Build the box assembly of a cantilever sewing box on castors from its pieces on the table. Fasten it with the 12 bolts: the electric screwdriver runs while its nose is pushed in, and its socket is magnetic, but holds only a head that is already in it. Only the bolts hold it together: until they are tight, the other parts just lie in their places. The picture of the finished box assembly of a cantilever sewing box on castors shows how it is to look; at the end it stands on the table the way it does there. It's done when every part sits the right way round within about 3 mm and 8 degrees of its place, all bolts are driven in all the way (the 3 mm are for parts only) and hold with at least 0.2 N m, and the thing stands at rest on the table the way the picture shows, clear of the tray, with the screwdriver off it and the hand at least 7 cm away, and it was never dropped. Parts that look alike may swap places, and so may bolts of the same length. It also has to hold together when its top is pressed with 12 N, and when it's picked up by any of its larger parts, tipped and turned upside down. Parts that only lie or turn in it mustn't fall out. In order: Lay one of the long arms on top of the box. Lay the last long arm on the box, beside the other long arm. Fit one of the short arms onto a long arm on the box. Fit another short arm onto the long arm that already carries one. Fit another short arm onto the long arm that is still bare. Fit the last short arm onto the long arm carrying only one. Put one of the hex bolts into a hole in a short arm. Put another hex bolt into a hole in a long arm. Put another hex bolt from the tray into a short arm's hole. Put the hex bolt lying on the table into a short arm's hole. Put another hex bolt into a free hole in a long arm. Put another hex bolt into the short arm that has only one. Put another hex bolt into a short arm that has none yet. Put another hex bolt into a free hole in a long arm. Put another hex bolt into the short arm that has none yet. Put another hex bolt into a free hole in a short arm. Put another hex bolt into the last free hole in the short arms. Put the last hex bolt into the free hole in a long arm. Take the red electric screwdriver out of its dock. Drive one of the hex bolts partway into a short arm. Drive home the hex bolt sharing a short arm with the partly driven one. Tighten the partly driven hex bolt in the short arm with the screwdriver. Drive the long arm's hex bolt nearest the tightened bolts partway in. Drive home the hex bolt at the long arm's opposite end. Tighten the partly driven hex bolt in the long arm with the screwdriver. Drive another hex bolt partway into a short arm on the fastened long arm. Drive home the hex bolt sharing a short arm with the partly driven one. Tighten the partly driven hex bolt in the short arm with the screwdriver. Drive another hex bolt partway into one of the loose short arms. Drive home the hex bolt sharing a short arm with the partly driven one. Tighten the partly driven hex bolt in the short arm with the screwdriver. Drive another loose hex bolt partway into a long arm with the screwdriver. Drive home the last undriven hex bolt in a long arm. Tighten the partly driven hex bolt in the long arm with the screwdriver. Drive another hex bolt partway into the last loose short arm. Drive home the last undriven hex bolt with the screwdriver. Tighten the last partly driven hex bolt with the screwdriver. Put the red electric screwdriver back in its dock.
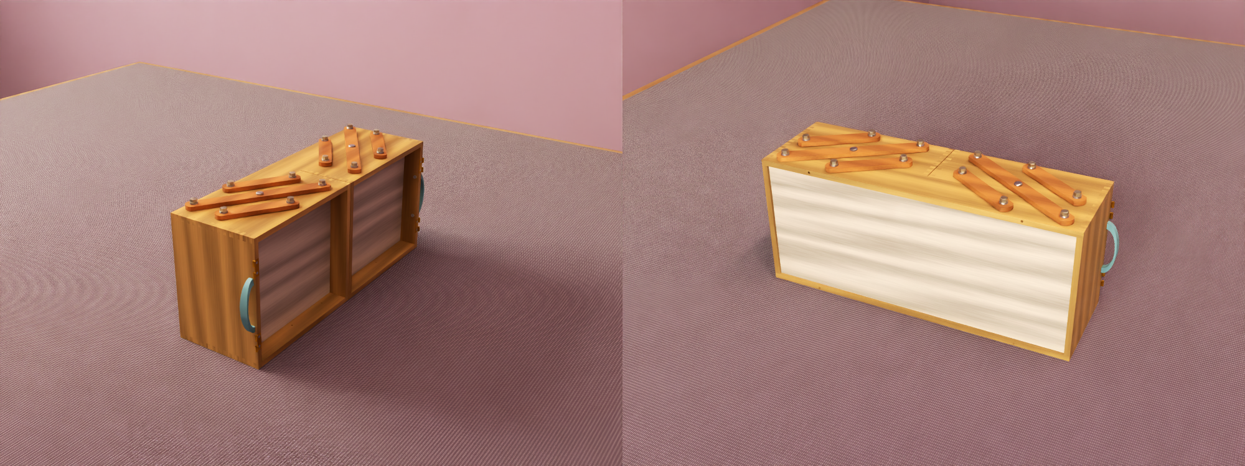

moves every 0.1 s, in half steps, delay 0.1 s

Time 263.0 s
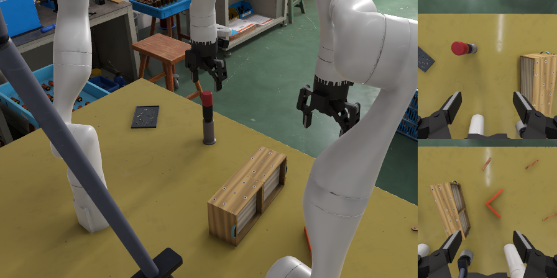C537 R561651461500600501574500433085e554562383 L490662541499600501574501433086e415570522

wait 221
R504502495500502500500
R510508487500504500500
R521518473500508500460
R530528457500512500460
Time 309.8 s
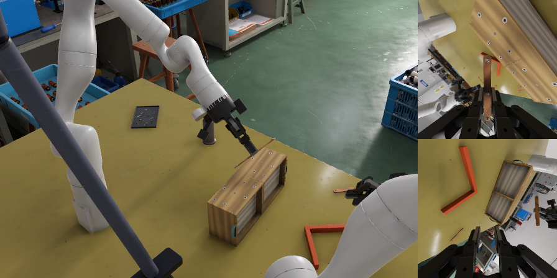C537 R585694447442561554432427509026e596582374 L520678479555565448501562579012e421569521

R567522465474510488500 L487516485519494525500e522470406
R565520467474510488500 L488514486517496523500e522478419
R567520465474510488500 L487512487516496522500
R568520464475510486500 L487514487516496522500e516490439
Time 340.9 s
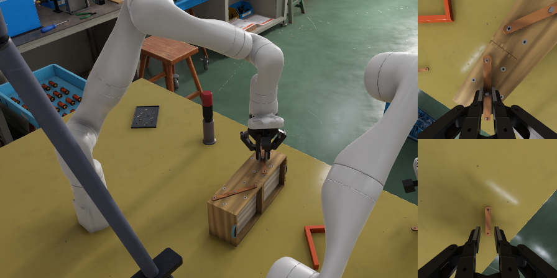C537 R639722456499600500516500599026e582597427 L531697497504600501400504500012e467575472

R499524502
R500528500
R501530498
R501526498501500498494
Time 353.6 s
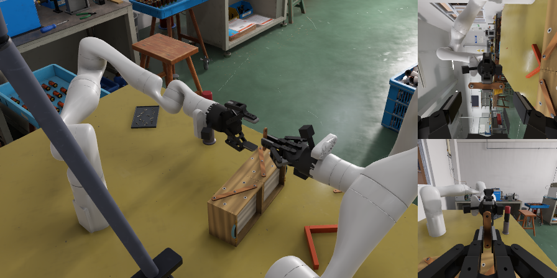C537 R531673482425500567567500575012e598597410 L524673490574498432501600498086e398653578

L510498487
L512496484
L516498482501498498500
L515498484501498498497
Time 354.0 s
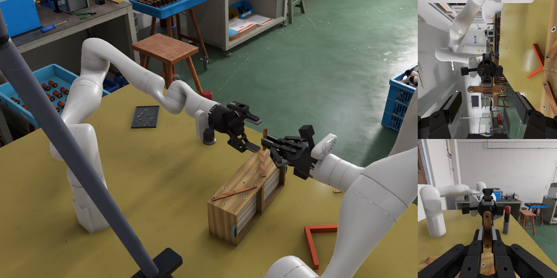C537 R531673482425500566566500575012e598597410 L526672488574499432501600499086e401654579

L510498490
L506500495
L505500496
L504502498
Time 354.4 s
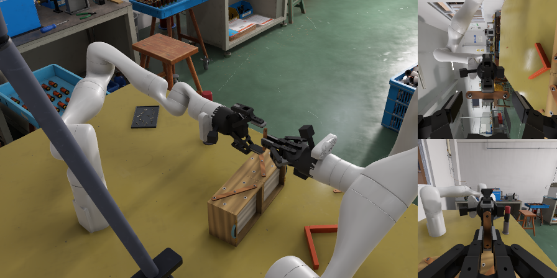C537 R531673482425500567567500575012e598597410 L528672485574499433501600500083e404658579

hold
hold
L499500502500500500495
hold
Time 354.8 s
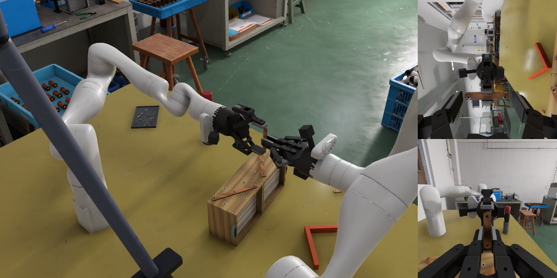C537 R531673482425500567567500575012e598597410 L529672485574499433501600500083e404659579

hold
hold
L500500500500500500491
hold
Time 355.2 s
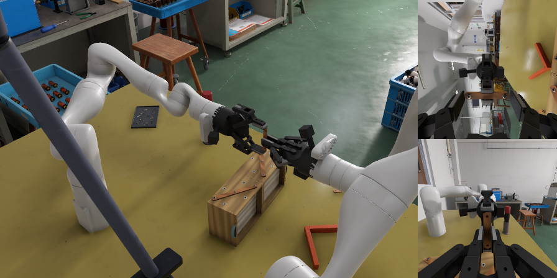C537 R531673482425500567567500575012e598597410 L529672485574499433501600500078e404658579

hold
hold
L501500498500500500494
hold
hold
L500500500
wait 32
R500498500500502500514
hold
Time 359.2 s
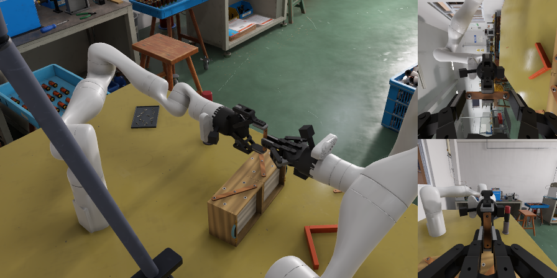C537 R532673482425500567567500575012e598597410 L529672485574499433501600500074e404658579

hold
hold
R501502498
R505502496 L496500502
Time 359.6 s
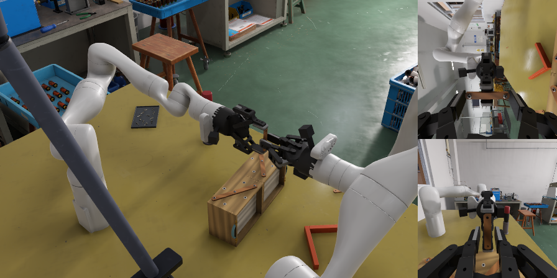C537 R531673482426500567567500574026e598597409 L529672485574499433501600500074e404658579

R512502491 L492500507502500501500
R523504487499498494500 L489504512506500502500
R530510487498498489500 L487506513512502504500
R538516496496498482500 L489508512520502507500
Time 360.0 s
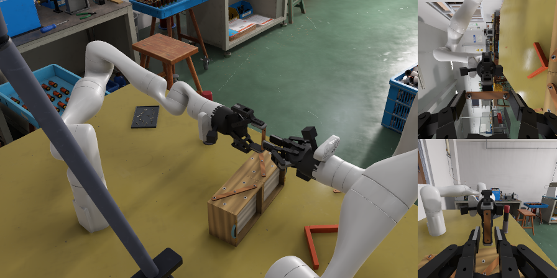C537 R534674481426501567567499574026e599597408 L527673486574500433501600501074e402655579

R540524503494498475500 L493510510526502509500
R543528510493496467500 L495514504532504511500
R540532513491496463500 L498516503535504514500
R540530513491496463500 L499514504535504514500
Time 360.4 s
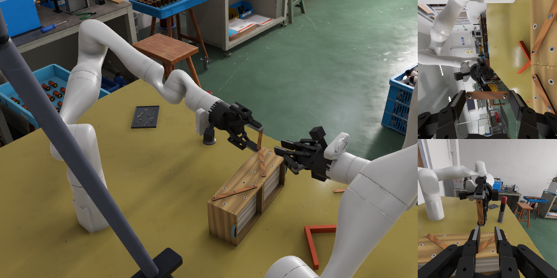C537 R542678481426516565565491576026e594591405 L525675488573516433495598518074e402634575

R539528512491496466500 L499516504533506513500
R540528513491494466500 L499514504533506513500
R542530514490492464500 L499514504535508514500
R543532516488492463500 L499514504535508517500
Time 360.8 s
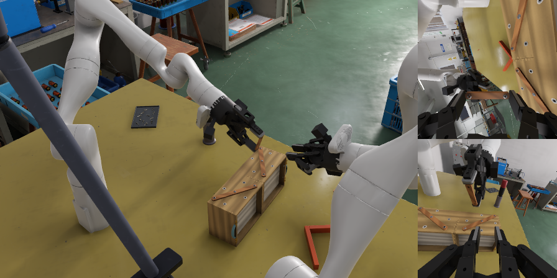C537 R550684483430538561558480579026e586584405 L525678489568539437487590541074e409607563

R543532516490490464500 L499516504533510515500
R540532513490490464500 L496516505532510514500
R543534513488490463500 L498516506533510515500
R540532513487488465500 L498514506532512517500
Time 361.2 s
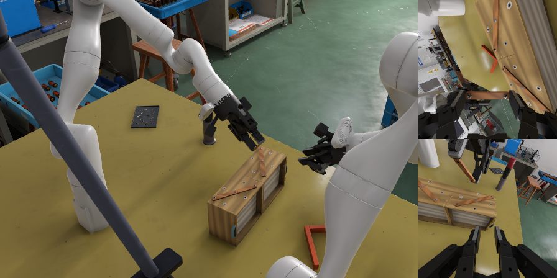C537 R560691486439559553546472584026e579581407 L525681490559559445482576563074e418585544

R543532513487486465500 L499512504531512516500
R542530514487486465500 L495514506531512519500
R540530513485486466500 L495514504531514519500
R540532513484484468500 L498514506531514519500
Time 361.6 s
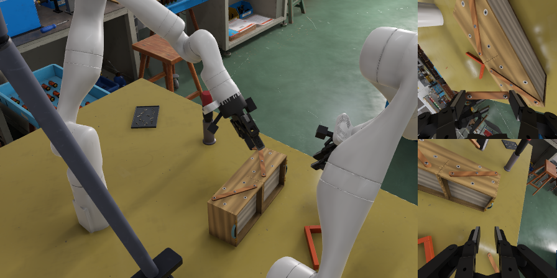C537 R569697489452577542531470590026e572580413 L524685491546577455480558579074e427573526

R542532512484484468500 L498514506529514517500
R540532513483484469500 L496514505530516520500
R542530512483484469500 L496514505530516520500
R542532512482482471500 L496514505529516522500
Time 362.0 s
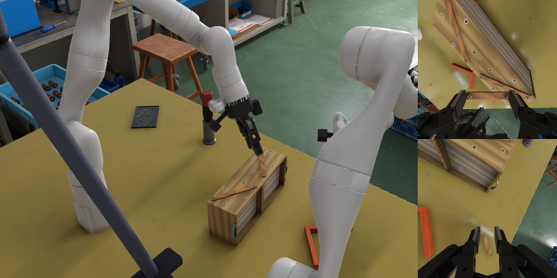C537 R578703492467590528514475596026e566583421 L524687492531590468483538591074e436569512

R540530510483482472500 L496512505527516521500
R540530510481482473500 L498514506526516522500
R542532512481484473500 L498518506526516522500
R537534511481484475500 L498522503521516521500
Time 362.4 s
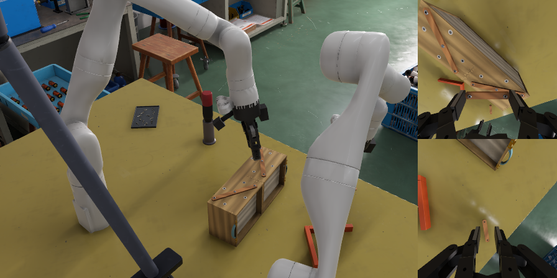C537 R587709495483598514498485599026e560589431 L523690493515598484490518598074e446569504

R532538507481486478500 L497524500519514517500
R522540504487488485500 L499528502513508513500
R513540503491492488500 L498528499508506509500
R509530502 L497524500
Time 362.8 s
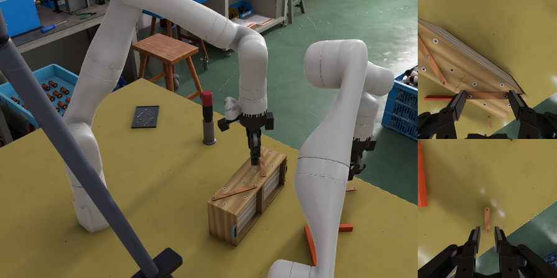C537 R593716497497600501486498599026e556597441 L523694494502600496498504600074e456572500

R500520503 L500514497
L500508500
hold
hold
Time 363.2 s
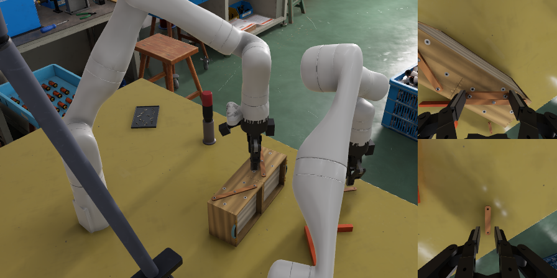C537 R594721497499600499485501599026e556600443 L523698494499600498499502600074e458574500

hold
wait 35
R499504502
R499510502
R499520502
